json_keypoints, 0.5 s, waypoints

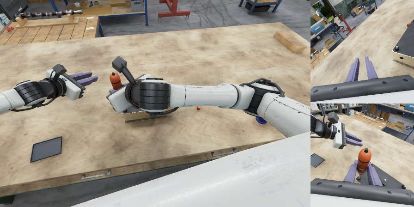R 497 19 970, 71 34 -62, 43 -90 0, 32. L 669 127 906, 70 -50 -51, -70 -64 -32, 22. Base. Head -16 55. Camera 139 -20 1355, 56 -16 -81, -28 -96 0
{"right": {"points": [411.4, -21.5, 1044.2, 485.9, 42.1, 970.2, 508.1, -4.5, 970.5]}, "left": {"points": [585.7, 187.1, 967.0, 654.6, 113.3, 898.8, 684.0, 140.2, 912.3]}, "base": [0.0, 0.0, 0.000], "head": [-0.280, 0.953]}

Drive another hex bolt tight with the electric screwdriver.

{"right": {"points": [412.0, -21.4, 1039.2, 492.7, 27.9, 964.7, 501.3, 9.8, 964.7]}, "left": {"points": [586.5, 187.2, 966.8, 655.3, 113.3, 898.5, 684.7, 140.3, 912.0]}, "head": [-0.279, 0.953]}
